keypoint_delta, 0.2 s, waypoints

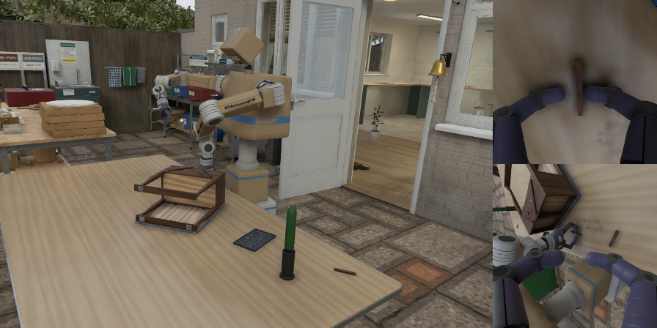R -391 372 1918, 31 71 -63, -31 71 63, 23, tips 0 -20 130, 0 20 131. L -174 654 1736, 0 100 0, -91 0 -42, 20, tips 0 18 130, 0 -18 131. Base. Camera 654, 1 28 96, 100 -4 0

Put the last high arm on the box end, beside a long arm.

R499501500502494497500501502t500500500i500499500 L510500498496499499504499504t500500500i500499500 B500500500
